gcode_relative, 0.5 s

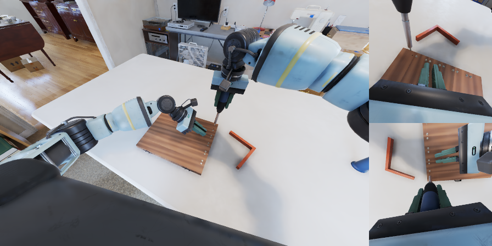R 600 -33 939, 0 2 -100, 0 100 2, 32. L 539 17 816, 0 -79 -61, -100 0 0, 9. Base. Head 14 50. Camera 202 19 1267, 62 16 -77, 24 -97 0

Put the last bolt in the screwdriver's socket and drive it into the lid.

T1 G91 G1 X4.2 Y1.0 Z-10.2 A-0.7 B0.2 C0.0 S0.0
T2 G91 G1 X0.1 Y-0.6 Z-0.2 A-0.1 B0.0 C-0.1 S9.7
